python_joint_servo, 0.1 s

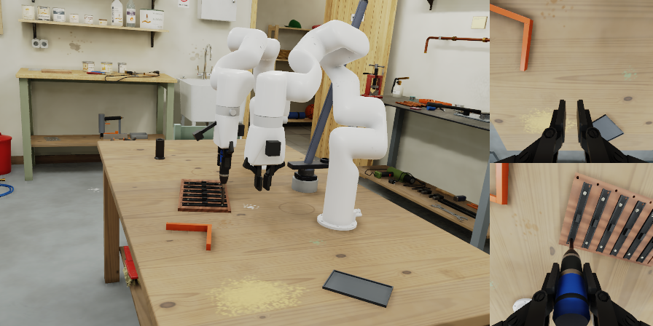R joints 59 23 -5 96 2 61 54, 390 144 170, 1 0 -100, 0 -100 0, 31. L joints 111 36 -133 145 28 64 -131, 380 429 192, 0 0 -100, -100 0 0, 15. Camera 873 1490 560, -37 -89 -27, -93 36 7
right.servo_j([1.037, 0.407, -0.086, 1.676, 0.032, 1.056, 0.942])
right.gripper.move(0.031)
left.servo_j([1.932, 0.625, -2.319, 2.529, 0.495, 1.124, -2.290])
left.gripper.move(0.015)

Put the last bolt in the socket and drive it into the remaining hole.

right.servo_j([1.039, 0.405, -0.087, 1.687, 0.028, 1.050, 0.945])
right.gripper.move(0.000)
